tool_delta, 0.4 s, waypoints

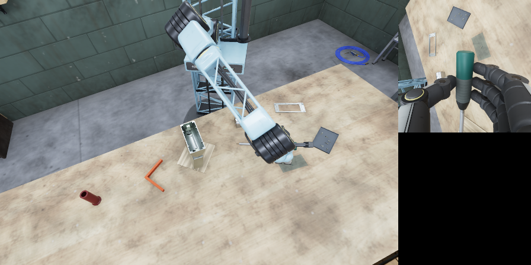R 249 682 385, 36 82 44, -10 50 -86, 25, tips 0 -26 176, 30 22 178, 0 22 178, -30 22 178. Base. Camera 970, -8 82 56, 100 10 0

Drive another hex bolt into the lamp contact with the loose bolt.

R376468429519528486485t500524491i500487496m500486496r500486495 B500500500
